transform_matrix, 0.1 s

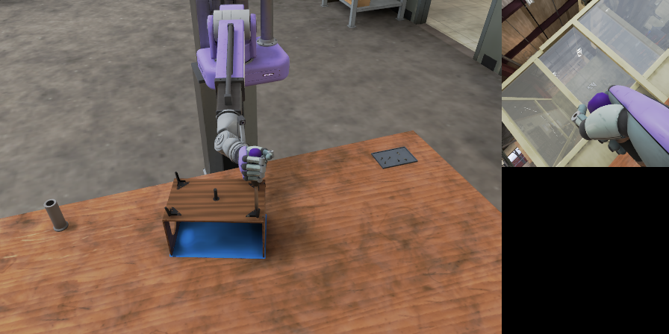R 798 -84 359, 65 75 11, 71 -66 27, 0, tips 36 65 102, 19 31 74, 6 29 74, -8 26 69, -20 27 69. Base. Camera 1567 -364 1031, -74 20 -64, 29 96 -3
matrix: -0.273 0.706 0.654 0.798 0.097 -0.656 0.749 -0.084 0.957 0.268 0.111 0.359; gripper: 0.000; thumb: 0.036 0.065 0.102; index: 0.019 0.031 0.074; middle: 0.006 0.029 0.074; ring: -0.008 0.026 0.069; little: -0.020 0.027 0.069
base: 0.000 0.000 0.000

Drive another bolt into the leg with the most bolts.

matrix: -0.268 0.707 0.654 0.798 0.101 -0.654 0.749 -0.084 0.958 0.267 0.104 0.358; thumb: 0.034 0.070 0.099; index: 0.020 0.030 0.063; middle: 0.006 0.029 0.073; ring: -0.009 0.029 0.053; little: -0.017 0.027 0.052
